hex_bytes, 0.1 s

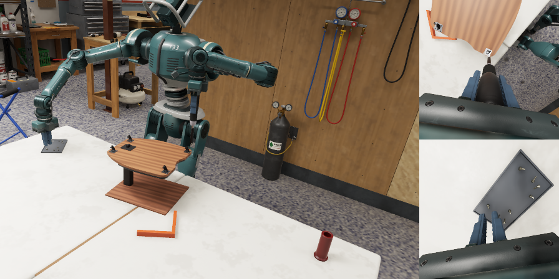R -726 761 1477, 0 100 0, 48 0 88, 12. L -19 437 1247, 0 100 -1, 13 1 99, 35. Base. Camera 808, 4 41 91, 100 -10 0

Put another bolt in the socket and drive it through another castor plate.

800800800800800800E477FD7F1830800800800D08800800800
